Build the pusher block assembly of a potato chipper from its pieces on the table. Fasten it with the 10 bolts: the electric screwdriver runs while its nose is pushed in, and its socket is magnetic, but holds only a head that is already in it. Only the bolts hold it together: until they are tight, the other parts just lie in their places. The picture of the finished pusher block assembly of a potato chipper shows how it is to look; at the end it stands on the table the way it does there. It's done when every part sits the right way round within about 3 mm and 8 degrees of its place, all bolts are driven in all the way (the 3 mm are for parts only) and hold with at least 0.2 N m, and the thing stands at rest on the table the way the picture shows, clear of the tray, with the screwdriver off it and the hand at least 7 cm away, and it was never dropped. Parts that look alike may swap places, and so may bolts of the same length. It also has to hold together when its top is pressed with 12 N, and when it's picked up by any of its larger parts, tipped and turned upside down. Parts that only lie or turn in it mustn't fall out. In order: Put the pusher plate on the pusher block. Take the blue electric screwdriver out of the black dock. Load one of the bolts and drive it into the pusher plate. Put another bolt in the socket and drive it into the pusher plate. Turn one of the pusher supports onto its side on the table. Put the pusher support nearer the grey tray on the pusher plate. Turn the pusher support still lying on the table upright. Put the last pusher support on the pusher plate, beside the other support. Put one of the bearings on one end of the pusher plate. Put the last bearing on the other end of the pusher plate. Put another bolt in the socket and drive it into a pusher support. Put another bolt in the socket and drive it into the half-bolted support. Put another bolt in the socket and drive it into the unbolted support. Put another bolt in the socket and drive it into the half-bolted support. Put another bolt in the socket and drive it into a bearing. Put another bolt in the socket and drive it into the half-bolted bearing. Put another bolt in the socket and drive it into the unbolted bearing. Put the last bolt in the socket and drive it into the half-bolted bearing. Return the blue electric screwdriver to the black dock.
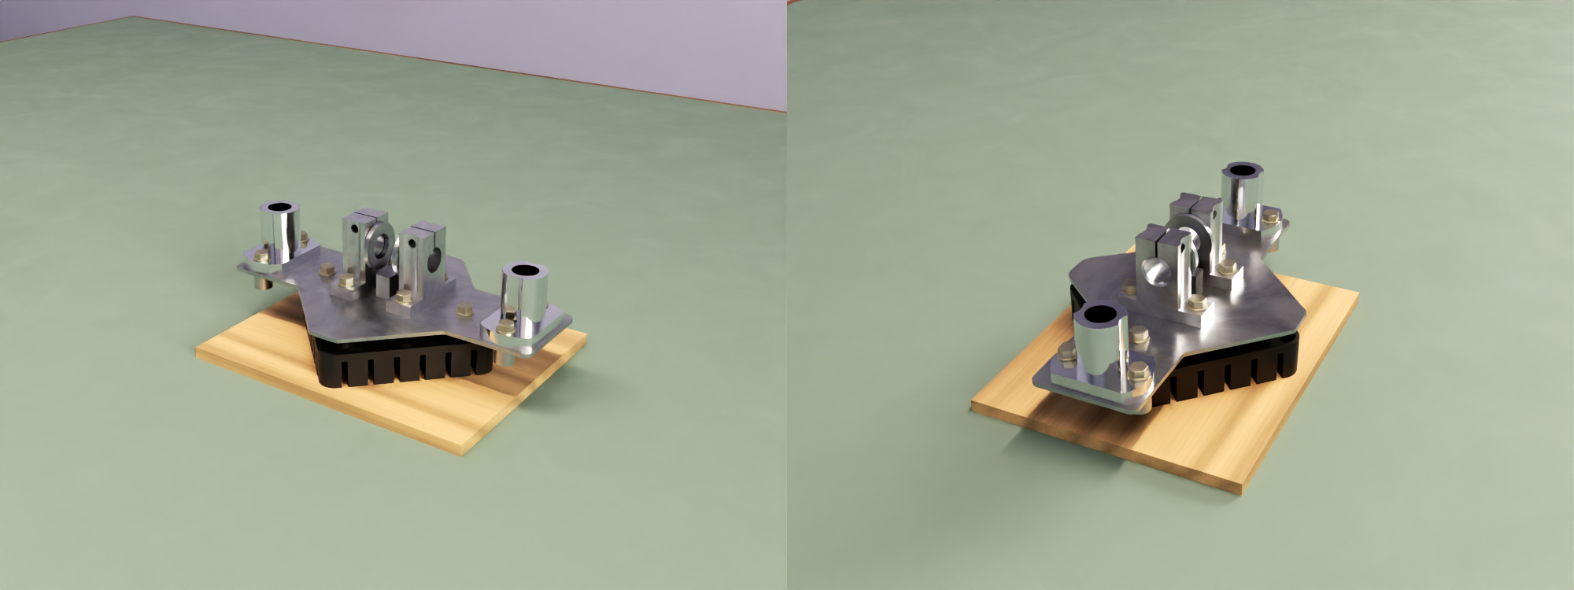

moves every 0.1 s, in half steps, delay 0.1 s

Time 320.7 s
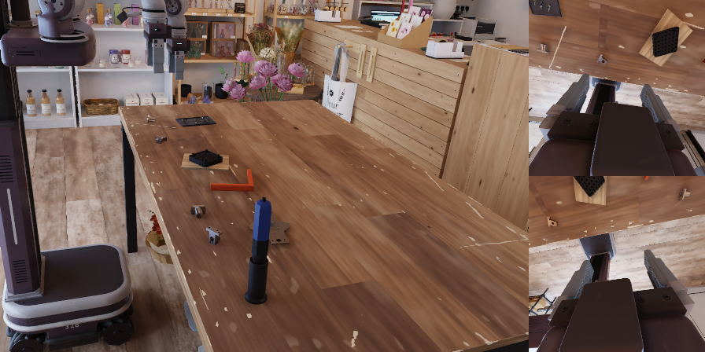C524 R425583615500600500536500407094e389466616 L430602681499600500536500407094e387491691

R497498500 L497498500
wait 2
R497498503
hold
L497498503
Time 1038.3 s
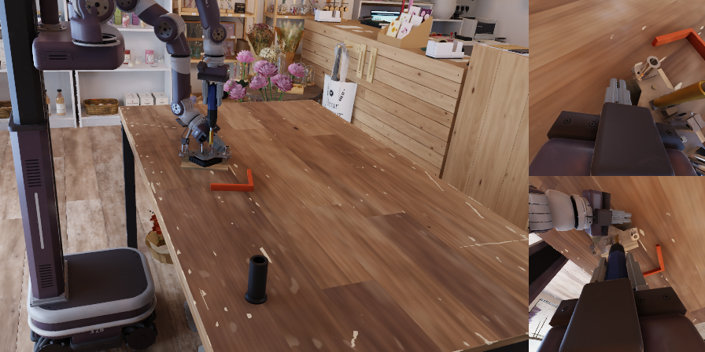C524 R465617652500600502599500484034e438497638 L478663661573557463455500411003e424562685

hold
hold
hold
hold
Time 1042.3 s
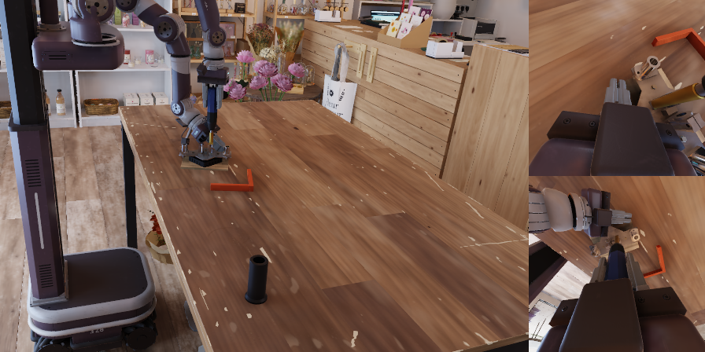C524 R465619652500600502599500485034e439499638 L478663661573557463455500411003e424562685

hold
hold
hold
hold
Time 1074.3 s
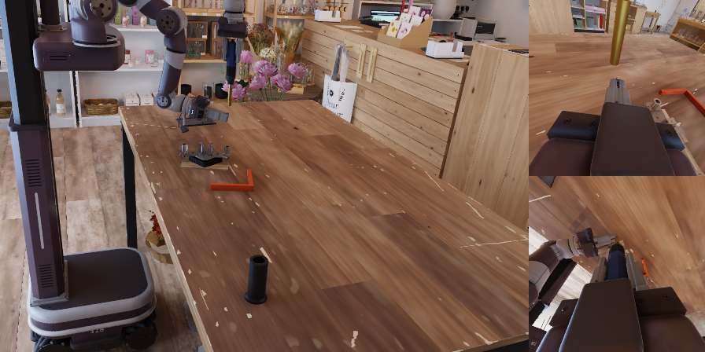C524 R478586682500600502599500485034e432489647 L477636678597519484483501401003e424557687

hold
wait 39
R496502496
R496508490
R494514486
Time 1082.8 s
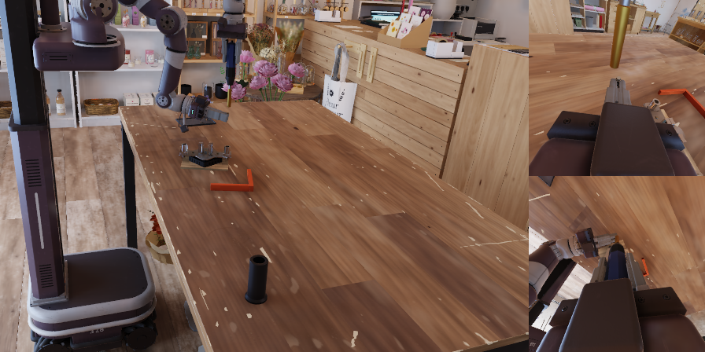C524 R478586682500600502599500485034e432489647 L477636678597519483483501401003e424557687

hold
hold
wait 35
R496500496
R494504492
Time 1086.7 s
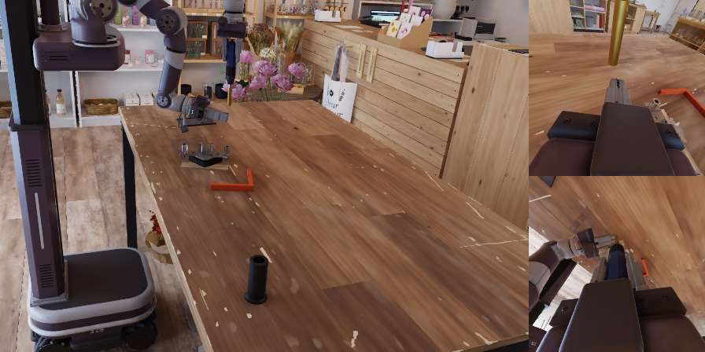C524 R478586682500600502599500485034e431489647 L477636678597519483483501401003e424557687

R493510487
R493514484
R493514487
R496510493
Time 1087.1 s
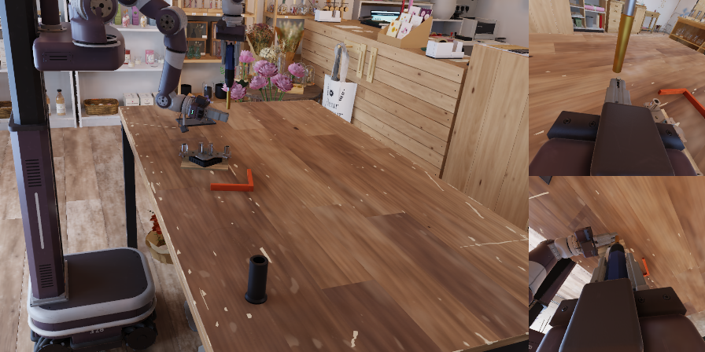C524 R477590679500600502599500485034e432490646 L477636678597519483483501401003e425557687

R497506497
R497504500
R497504500
hold
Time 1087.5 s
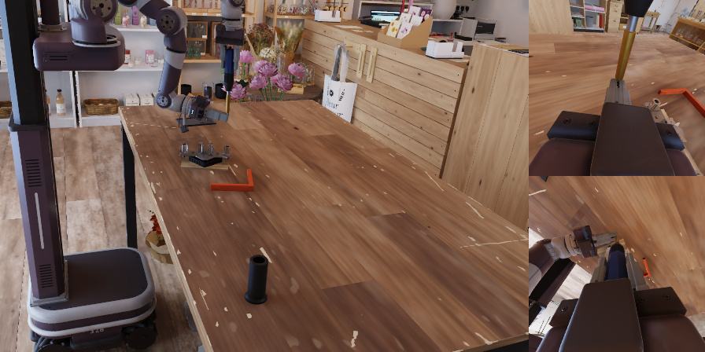C524 R477592679500600502599500485034e433490646 L477636678597520483483501401003e424557687

R499500499
hold
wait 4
R496504499
R496506499
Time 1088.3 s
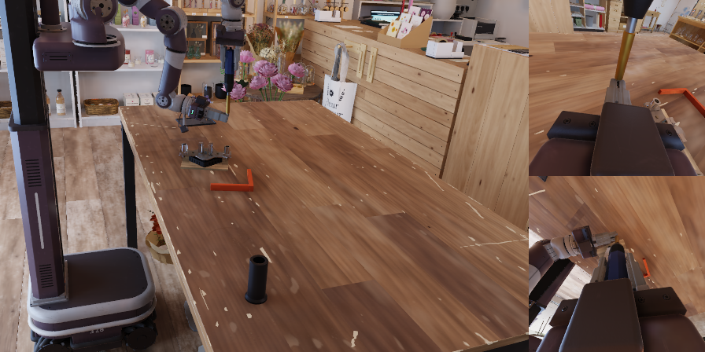C524 R477592679500600502599500485034e433491646 L477636678597520483483501401003e424557687

R497508500
hold
R497504500
hold
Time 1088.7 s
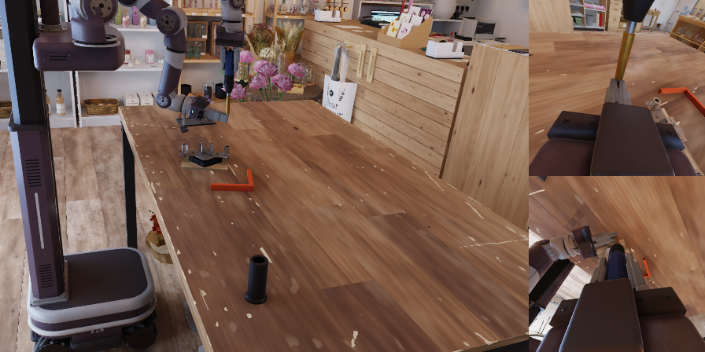C524 R477593679500600502599500485034e433491647 L477637678597520483483501401002e425556687

R497496500
R496494501
hold
hold
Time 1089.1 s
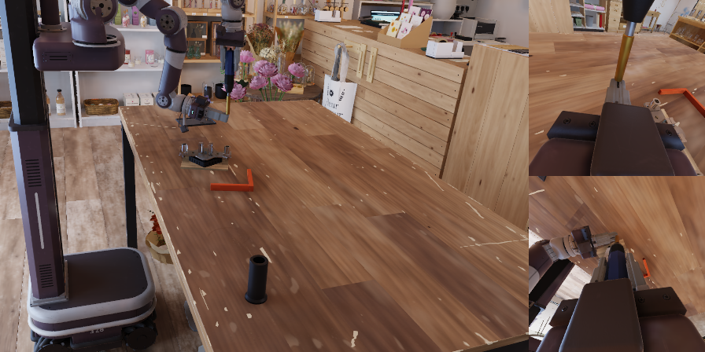C524 R477593679501600502599500485034e433491647 L477636678597520483483500401002e425557687

R497498500
hold
hold
L499498499500500500522
hold
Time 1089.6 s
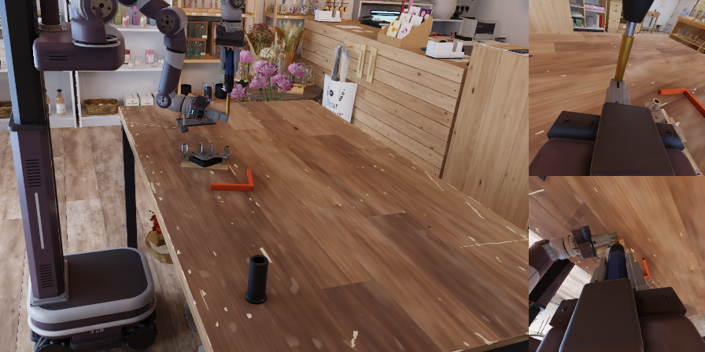C524 R477593679500600502599500485034e433491647 L477636678597520483483500401020e425556687

L497498500
hold
R497494500
hold
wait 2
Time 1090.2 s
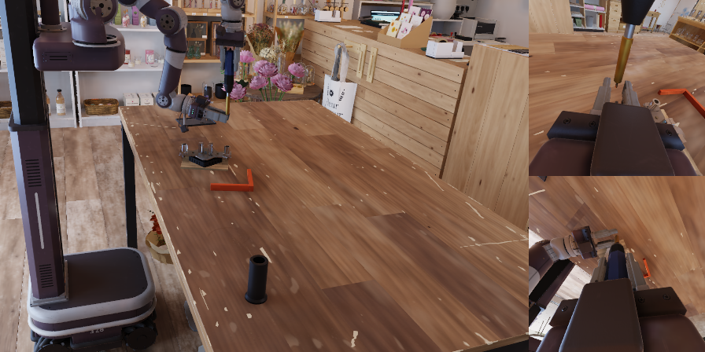C524 R477593679500600502599500485034e433491647 L477636678597520483483500401024e425556687

hold
hold
hold
hold
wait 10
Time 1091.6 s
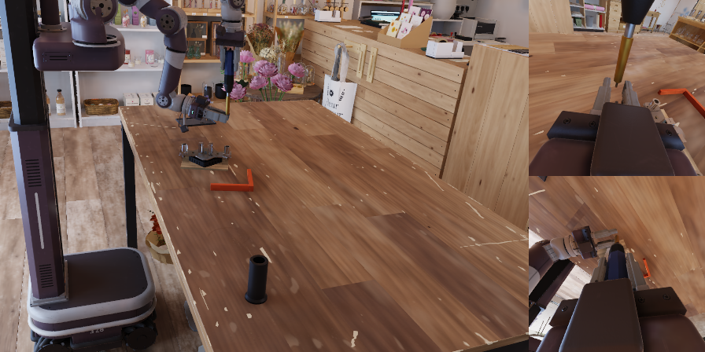C524 R477593679500600502599500485034e433491647 L477636678597520483483500401024e425556687

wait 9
L496500501
R497494500 L493500501
R497490500 L486504500501502501483
R497486500 L476508493503508506500
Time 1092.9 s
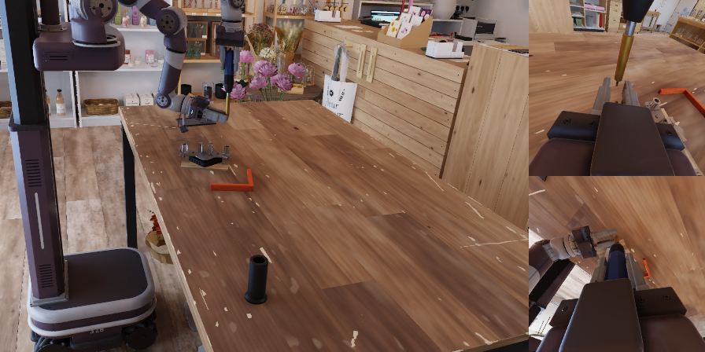C524 R477593679500600502599500485034e433491646 L476637678596520483483501402022e424557687

R497484500 L466514483506516511500
R496484501 L458520463511528520500
R497486500 L453526445515540527500
R499490499 L452530432517550534500
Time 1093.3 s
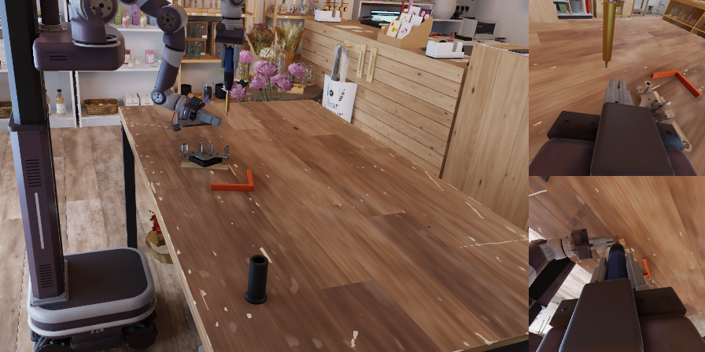C524 R476590679500600502599500485034e432489646 L468641671588535468464504407004e425553688

L453532431515552535500
R494498494 L459530439514546531500
R487500487 L469530455510534524500
R475504474 L486528469506522514500
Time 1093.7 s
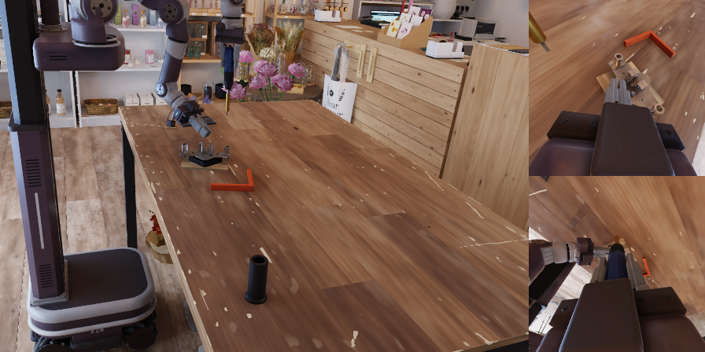C524 R476591678501600502599500485034e431489645 L460648659565556448437501423004e426548688

R459508459 L499526482501510507500
R442512442 L504524490
R431516431 L504522493
R429516426 L503518497
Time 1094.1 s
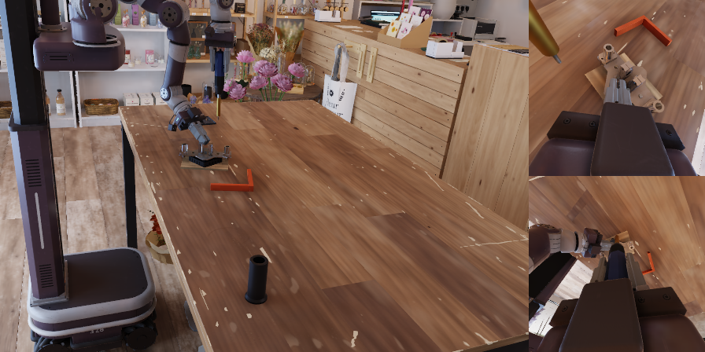C524 R465594667501600503599499485034e426484640 L461654656561558445433500426004e426552687

R429516426 L503512497
R431520428 L501510499
R432524432 L501506501
R438524438 L499504501
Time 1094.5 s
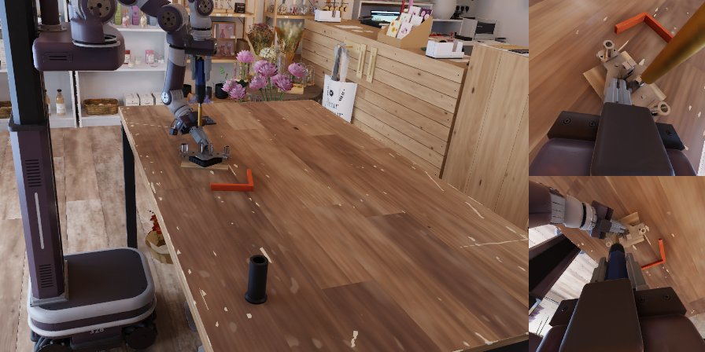C524 R451599651501600503599500485034e422480633 L462656655561558445433500426004e426554687

R446526446 L497506500
R462534462
R477540477
R489542489
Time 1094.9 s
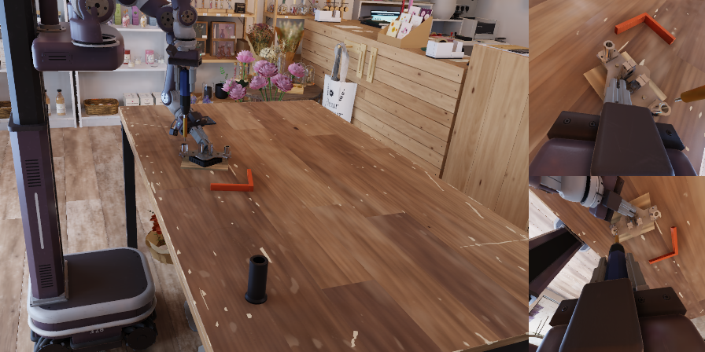C524 R443607643500600503599500485034e424483631 L462656655561557445433500425004e426555687

R496536499
R499524501
R500512500
R499502499
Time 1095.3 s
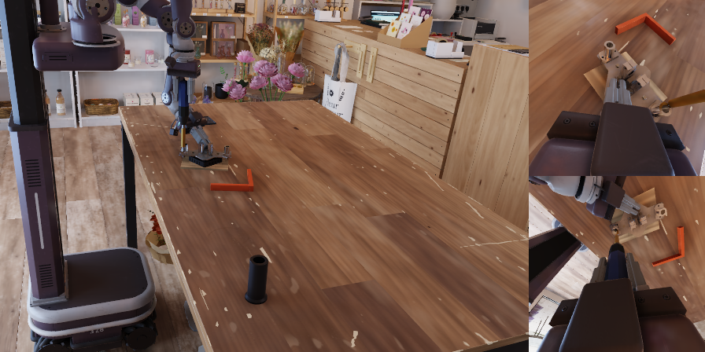C524 R443614642500600502599500485034e427489633 L462656655561557445433500425004e426555687

hold
hold
hold
hold
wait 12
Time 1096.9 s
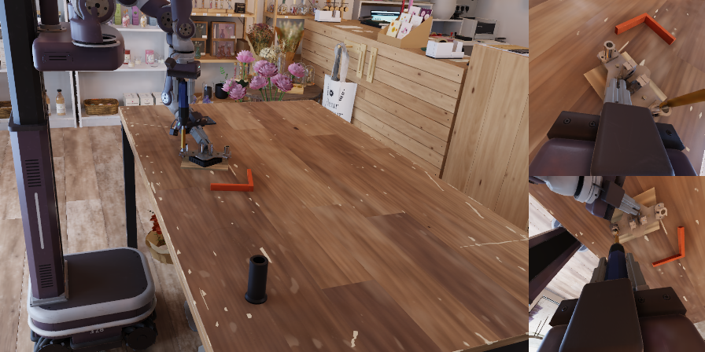C524 R443614642500600503599500485034e427489633 L462656655561557445433500425004e426555687

hold
hold
hold
hold
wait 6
